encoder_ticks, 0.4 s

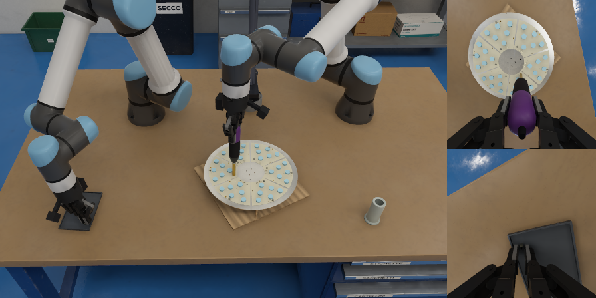R joints -33 21 117 136 80 169, 579 -545 30, 7 16 -99, -36 -92 -17, 10. L joints 41 18 83 102 90 109, 439 -85 245, 0 1 -100, 93 -38 0, 35. Camera 1305 -138 1034, -71 2 -70, 2 100 0
1677,2284,3381,3594,2959,3966,10,2516,2258,2996,3204,3077,3287,35

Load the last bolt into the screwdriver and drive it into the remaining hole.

1677,2284,3381,3594,2959,3966,10,2516,2254,2996,3202,3078,3305,25
